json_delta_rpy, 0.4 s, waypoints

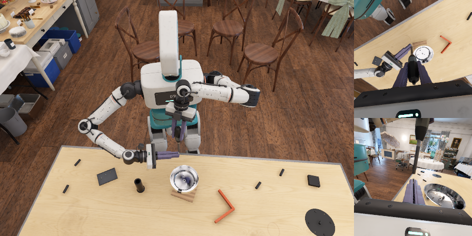R 363 -22 970, 0 99 -14, 100 0 0, 2. L 366 -13 1149, 26 -15 -95, 49 87 0, 30. Base. Camera 968 -67 2026, -63 6 -77, 13 99 -3

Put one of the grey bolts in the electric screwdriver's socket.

{"right": {"grip": 0.04}, "left": {"position": {"x": 2.5, "y": -0.5, "z": -15.0}, "grip": 0.00}, "base": {"forward": 0.0, "left": -0.1, "turn_left": 0.0}}
